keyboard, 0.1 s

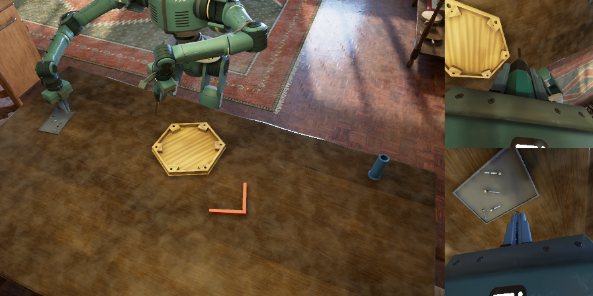R -682 1051 1099, 5 100 -8, 54 4 84, 2. L -228 837 963, -23 94 26, -57 -35 74, 34. Base. Camera 1111, 0 77 64, 100 0 0

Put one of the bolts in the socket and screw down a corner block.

R> d15 r3 s3 k3 q7 l1 x2 L> x34
